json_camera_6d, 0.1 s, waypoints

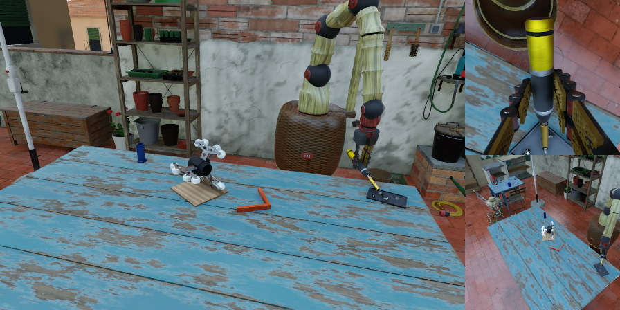R 576 37 1375, 6 80 59, 95 -22 20, 30. Base. Camera 664, 2 -91 -41
{"arm": {"position": [0.576, 0.037, 1.375], "rotation": [-0.296, -0.554, 0.778, 0.953, -0.225, 0.203], "gripper": 0.030}, "base": [0.000, 0.000, 0.000]}

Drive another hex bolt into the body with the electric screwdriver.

{"arm": {"position": [0.579, 0.043, 1.368], "rotation": [-0.296, -0.553, 0.779, 0.953, -0.224, 0.203], "gripper": 0.000}, "base": [0.000, 0.000, 0.000]}
